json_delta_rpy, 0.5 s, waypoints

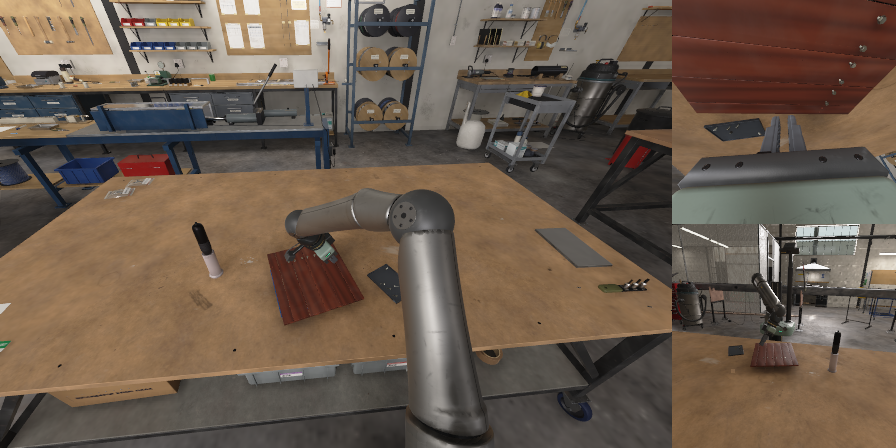R 635 97 856, 28 -41 -87, 88 47 5, 10. Base. Camera 19 142 1455, 80 -7 -60, -9 -100 0

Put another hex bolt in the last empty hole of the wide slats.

{"arm": {"position": {"x": -31.7, "y": -114.7, "z": -0.1}, "rotation": {"roll": 22.9, "pitch": 13.9, "yaw": -15.5}}}
